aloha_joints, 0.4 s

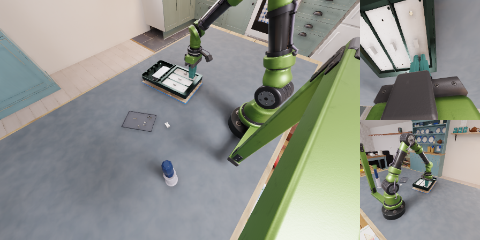R joints 10 25 2 111 -12 53 -32, 380 -50 65, -2 4 -100, 15 -99 -4, 6. Camera 27 448 533, 36 -41 -84, -75 -67 0
[0.183, 0.429, 0.038, 1.946, -0.215, 0.925, -0.561, 0.07]

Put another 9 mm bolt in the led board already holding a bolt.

[0.181, 0.428, 0.037, 1.947, -0.217, 0.923, -0.559, 0.23]
